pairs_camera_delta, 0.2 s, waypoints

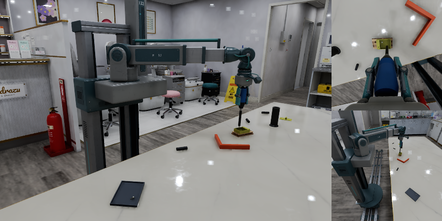R 382 -45 1103, 0 96 27, -91 11 -39, 36. Base. Camera 425, 0 -96 -27

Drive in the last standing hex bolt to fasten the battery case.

position x=-4 y=+11 z=+2 rotation rx=-0.1 ry=+0.0 rz=+0.1 grip=-17
